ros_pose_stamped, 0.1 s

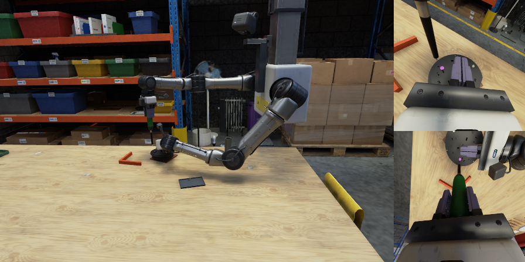R 691 -58 260, 1 0 -100, -50 86 0, 30. L 637 -57 90, 33 -89 -33, -94 -35 0, 1. Base. Camera 512 1269 583, -6 -95 -31, -100 7 -3
right_pose: {position: {x: 0.6907, y: -0.0582, z: 0.2604}, orientation: {x: -0.261, y: 0.965, z: 0.000, w: 0.008}}
right_gripper: {position: 0.0300}
left_pose: {position: {x: 0.6365, y: -0.0568, z: 0.0898}, orientation: {x: 0.668, y: -0.467, z: 0.476, w: 0.330}}
left_gripper: {position: 0.0008}
base: {forward: 0.0000, left: 0.0000, turn_left: 0.000}

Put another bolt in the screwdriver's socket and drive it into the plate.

right_pose: {position: {x: 0.6926, y: -0.0578, z: 0.2464}, orientation: {x: -0.261, y: 0.965, z: 0.000, w: 0.008}}
right_gripper: {position: 0.0004}
left_pose: {position: {x: 0.6358, y: -0.0581, z: 0.0879}, orientation: {x: 0.671, y: -0.468, z: 0.472, w: 0.330}}
left_gripper: {position: 0.0054}
base: {forward: 0.0000, left: -0.0001, turn_left: 0.000}
